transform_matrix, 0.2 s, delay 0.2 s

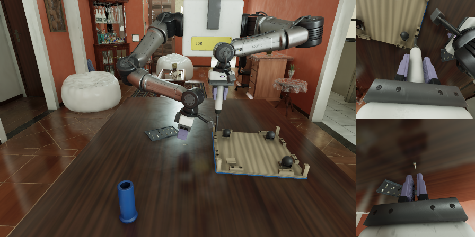R 481 -148 46, -5 -22 -97, 98 -17 -1, 9. L 435 1 207, 0 0 -100, 0 -100 0, 30. Base. Camera 1295 -159 466, -92 -1 -39, -1 100 1
right matrix: 0.167 0.985 -0.045 0.481 0.959 -0.173 -0.223 -0.148 -0.227 -0.007 -0.974 0.046; gripper: 0.009
left matrix: 1.000 0.000 -0.001 0.435 0.000 -1.000 -0.005 0.001 -0.001 0.005 -1.000 0.207; gripper: 0.030
base: 0.000 0.000 0.000

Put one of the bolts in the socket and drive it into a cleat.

right matrix: 0.165 0.986 -0.036 0.481 0.961 -0.168 -0.219 -0.148 -0.222 0.002 -0.975 0.034; gripper: 0.010
left matrix: 1.000 0.000 -0.001 0.436 0.000 -1.000 -0.006 0.001 -0.001 0.006 -1.000 0.207; gripper: 0.001
